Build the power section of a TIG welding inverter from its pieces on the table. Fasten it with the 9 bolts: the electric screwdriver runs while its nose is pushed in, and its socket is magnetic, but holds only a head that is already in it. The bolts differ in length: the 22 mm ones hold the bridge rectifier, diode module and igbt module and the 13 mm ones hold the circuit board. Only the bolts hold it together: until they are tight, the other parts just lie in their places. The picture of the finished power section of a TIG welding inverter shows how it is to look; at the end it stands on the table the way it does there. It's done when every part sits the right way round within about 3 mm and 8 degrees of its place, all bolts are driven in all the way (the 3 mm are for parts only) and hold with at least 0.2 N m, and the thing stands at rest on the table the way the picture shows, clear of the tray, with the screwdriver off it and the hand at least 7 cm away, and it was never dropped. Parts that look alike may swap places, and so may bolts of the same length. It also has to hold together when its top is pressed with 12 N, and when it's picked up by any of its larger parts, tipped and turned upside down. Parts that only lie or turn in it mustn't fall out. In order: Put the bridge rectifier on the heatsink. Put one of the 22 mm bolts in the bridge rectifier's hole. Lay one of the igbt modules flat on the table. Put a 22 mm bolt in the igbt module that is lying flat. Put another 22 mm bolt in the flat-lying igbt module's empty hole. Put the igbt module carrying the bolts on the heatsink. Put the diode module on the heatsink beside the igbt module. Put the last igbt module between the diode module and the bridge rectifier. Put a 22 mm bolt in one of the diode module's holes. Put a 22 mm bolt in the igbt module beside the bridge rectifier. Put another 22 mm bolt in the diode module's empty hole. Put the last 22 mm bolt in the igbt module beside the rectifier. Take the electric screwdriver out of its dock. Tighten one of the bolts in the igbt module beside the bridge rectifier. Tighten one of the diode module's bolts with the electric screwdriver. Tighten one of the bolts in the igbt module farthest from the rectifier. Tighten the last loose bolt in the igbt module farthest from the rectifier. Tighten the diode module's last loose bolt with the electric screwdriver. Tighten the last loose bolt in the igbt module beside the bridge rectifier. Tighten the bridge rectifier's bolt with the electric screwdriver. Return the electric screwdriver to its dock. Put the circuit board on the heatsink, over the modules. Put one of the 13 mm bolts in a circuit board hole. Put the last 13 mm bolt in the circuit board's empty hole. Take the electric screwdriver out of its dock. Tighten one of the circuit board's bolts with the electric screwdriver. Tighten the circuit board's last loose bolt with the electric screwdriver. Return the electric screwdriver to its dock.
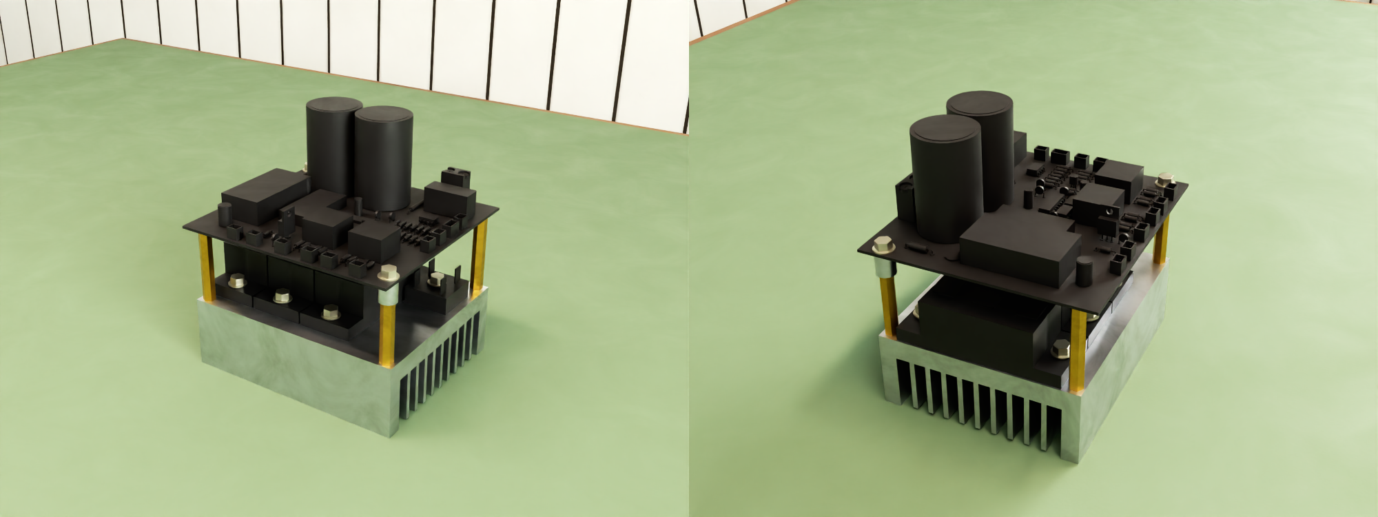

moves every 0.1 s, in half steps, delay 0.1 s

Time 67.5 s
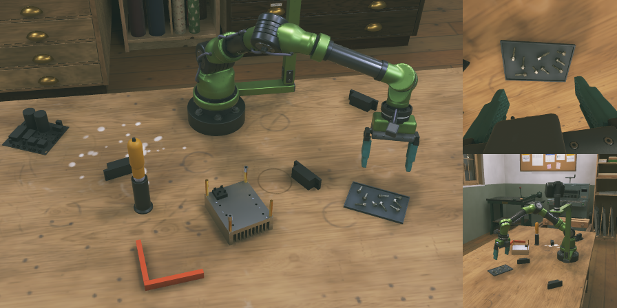C541 R595741512497598480599500486094e523667543

R500500500498500499500
hold
hold
hold
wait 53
R498502499504500500500
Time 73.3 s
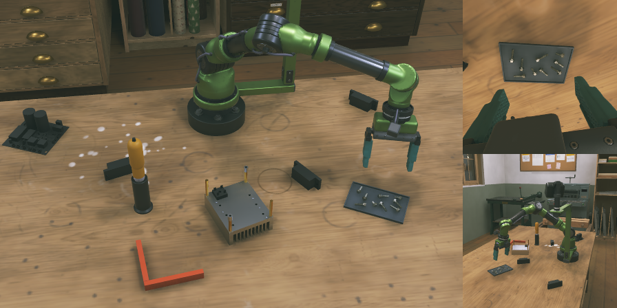C541 R596742512497598480599500486094e524668543

R496504498509502496460
R496508500515506492460
R493512501521508490460
R491514500526508489500
R489516499529508488460e468528466
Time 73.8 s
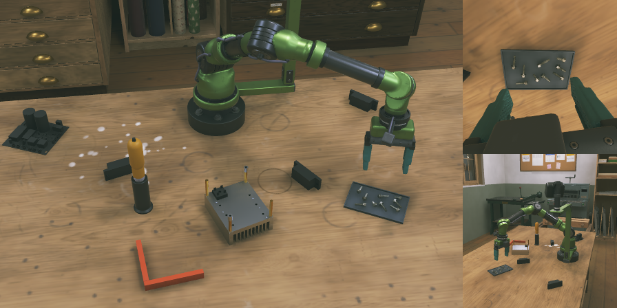C541 R594744512502600493598497481076e521669540

R490514502530510486460
R491514500531510487462
R492514498531510487500
R489514499531510489500
R489512499532510490500
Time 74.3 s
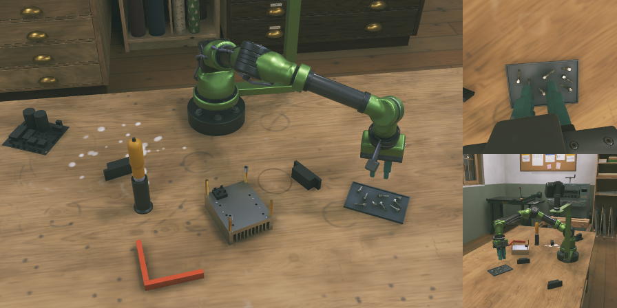C541 R592748512515597521595492470016e513677531

R489512499534510491500
R489512499532510490500
R489512499531508491500
R488512501533508492500
R491512500533508492500
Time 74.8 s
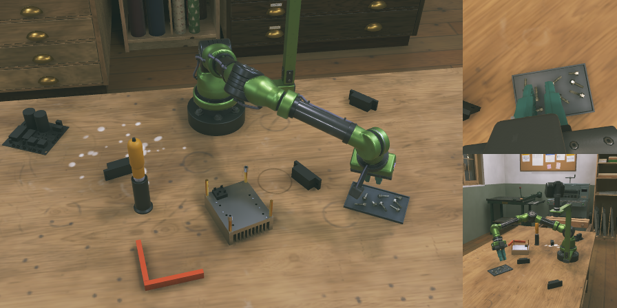C541 R589751512525584547592495460016e508688525

R491514500529506492500
R491518500525506495500
R494524499520504497500
R496526500513502497500
R499520502
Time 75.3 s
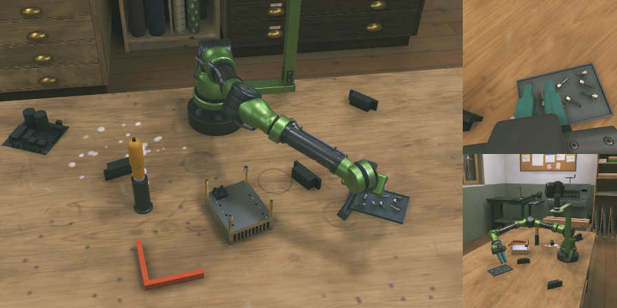C541 R587756512532570564589500455016e507699521

R500514500
R501508498
hold
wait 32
R500502500
R500508500500502500500
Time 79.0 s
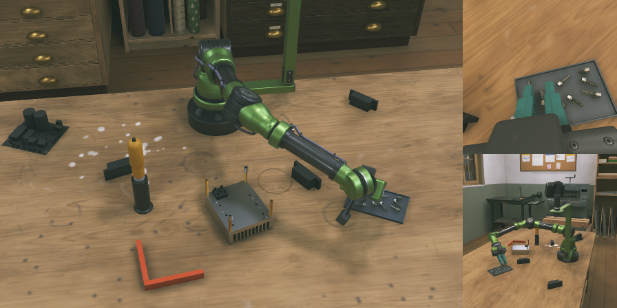C541 R587758512533569565589500454016e507701521

R500514500
R499520502
R501522503498502499500
R500520500
R500514500
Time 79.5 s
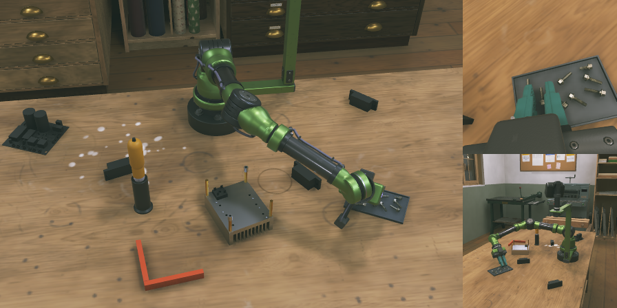C541 R587762512534569564588500453016e506703520

R500510500
hold
hold
R500500500500500500484
hold
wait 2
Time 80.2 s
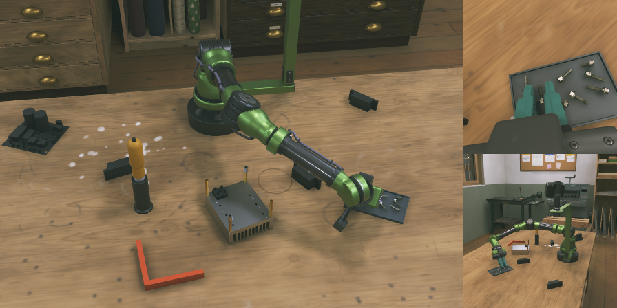C541 R587765512534569563588500453016e506704520

hold
hold
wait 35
R500496500
R501488498
R497480496499500502500e496492500
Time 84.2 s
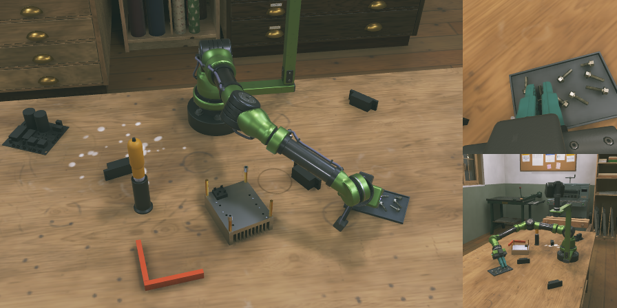C541 R587764512534569564588500453011e506704520

R491476495496502507500
R480476490491506513500
R470478484485508520500
R462484483483510525500
R457488483481510528500
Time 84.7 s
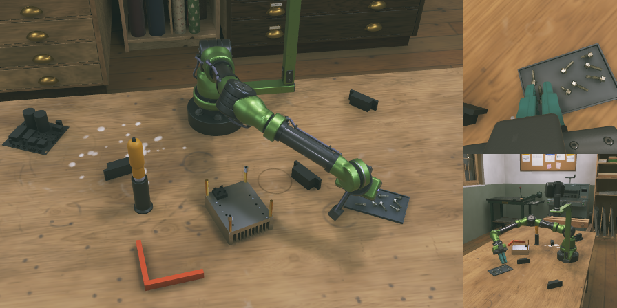C541 R582758509529578556585506448011e504697521

R454490481481512528500
R455490479482516527500
R453488478480516526500
R449488481479518523500
R443488480479520523500e474454520
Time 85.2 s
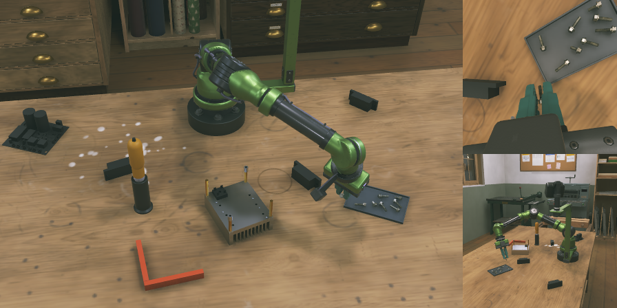C541 R569755504513592537575515435011e500683525

R440488481480522521500
R439488482483524520500
R438488481485526517500
R435486482486528515500
R432486488488530514500
